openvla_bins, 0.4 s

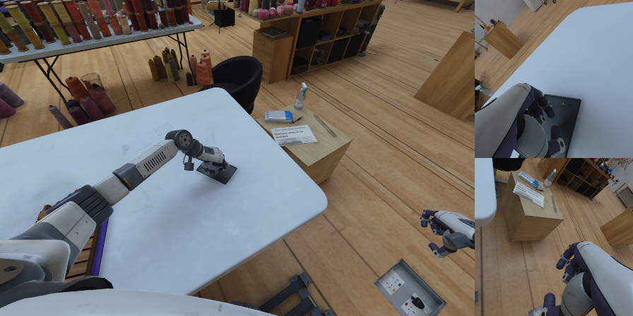R 516 216 545, 0 65 76, 21 -74 64, 26, tips 16 18 107, 16 76 107, 6 44 75, -10 40 66, -21 39 59. L -85 57 819, 3 65 76, -97 21 -14, 5, tips 18 -32 107, 18 -62 108, 6 -43 74, -10 -40 66, -21 -39 60. Base. Head 12 49. Camera 683, 0 -65 -76

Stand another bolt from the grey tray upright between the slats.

128 128 128 128 128 128 70 128 128 128 128 128 128 128 128 128 128 128 128 128 128 128 130 129 132 129 171 176 14 128 128 128 128 128 128 128 128 128 128 128 128 128 128 128 128 128 128 128 128
